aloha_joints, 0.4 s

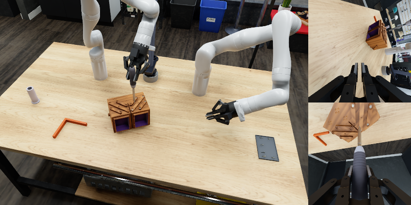R joints 44 20 -35 96 55 76 71, 401 9 335, 64 -14 -75, 23 97 1, 29. L joints -68 51 -39 101 -17 69 69, 402 399 160, 1 -82 -57, -45 -51 73, 8. Camera 1250 296 1046, -69 -15 -70, -22 98 1
[-1.190, 0.884, -0.686, 1.767, -0.290, 1.210, 1.204, 0.09, 0.764, 0.350, -0.608, 1.667, 0.955, 1.332, 1.246, 0.33]

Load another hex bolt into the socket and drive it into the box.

[-1.087, 0.768, -0.470, 1.705, -0.264, 1.215, 0.804, 0.11, 0.733, 0.320, -0.606, 1.747, 0.951, 1.280, 1.226, 0.00]
